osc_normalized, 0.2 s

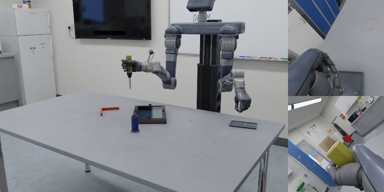R 604 -257 346, 100 1 4, 1 -99 15, 0, tips 36 63 103, 20 35 71, 6 34 71, -9 29 68, -21 28 67. L 354 396 78, 10 -6 -99, -71 -70 -3, 2, tips 17 -35 106, 19 -60 107, 6 -43 74, -10 -40 66, -22 -39 59. Base. Camera 1998 937 602, -78 -58 -24, -59 81 -2

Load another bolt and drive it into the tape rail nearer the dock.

[0.000, 0.000, 0.000, 0.000, 0.000, 0.000, 1.00, 0.000, 0.000, 0.000, 0.000, 0.000, 0.000, 0.000, 0.000, 0.000, 0.000, 0.000, 0.000, 0.000, 0.000, 0.000, -0.019, 0.122, -0.057, -0.063, -0.093, 0.373, 0.96, 0.000, 0.000, 0.000, 0.000, 0.000, 0.000, 0.000, 0.000, 0.000, 0.000, 0.000, 0.000, 0.000, 0.000, 0.000, 0.000, 0.000, 0.000]
